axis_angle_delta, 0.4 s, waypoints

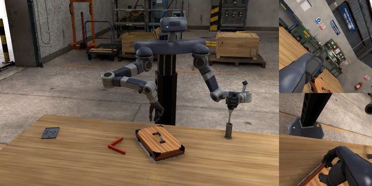R 356 -192 99, 26 -24 -94, -53 77 -35, 28, tips 15 25 124, 24 68 126, 6 68 125, -10 40 66, -21 40 59. L 492 222 280, -7 -99 9, -99 6 -11, 0, tips 60 -98 79, 22 -50 82, 5 -46 81, -12 -45 80, -30 -54 80. Base. Camera 2060 -516 946, -93 13 -35, 14 99 -1

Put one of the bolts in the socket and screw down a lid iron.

right position: 0.0 0.0 0.0; gripper: 2.8; thumb: 0.0 0.0 0.0; index: 0.0 0.1 0.0; middle: 0.0 0.0 0.0; ring: 0.0 0.0 -0.1; little: 0.0 0.0 0.0
left position: 0.0 0.1 3.4; rotation: 0.93 -0.37 0.01 0.1; thumb: 0.4 0.2 0.0; index: 0.0 0.2 -0.4; middle: 0.0 0.2 -0.5; ring: 0.0 0.2 -0.4; little: 0.0 0.1 -0.1
base: 0.0 0.0 0.0
